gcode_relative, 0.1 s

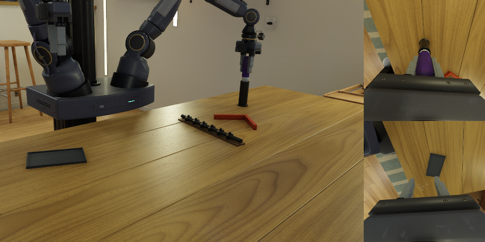R 371 -341 283, 0 0 -100, 99 -16 0, 50. L 411 513 164, 0 -1 -100, 99 -16 1, 31. Base. Camera 1265 -798 397, -65 70 -30, 72 69 5

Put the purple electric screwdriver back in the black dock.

T2 G91 G1 X0.0 Y0.0 Z0.0 A0.0 B0.0 C0.0 S52.3
